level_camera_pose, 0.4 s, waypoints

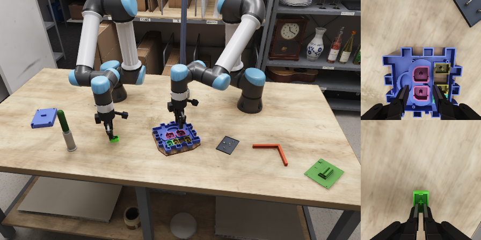R -341 840 1001, 0 100 0, 23 0 -97, 7. L -9 815 1062, 0 100 0, 33 0 -94, 47. Camera 917, 0 60 80, 100 0 0
R415710500500600500523500403007 L498704515500600500533500406047

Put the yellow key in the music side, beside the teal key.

R418703500500600500517500402000 L507704512500600500535500406052
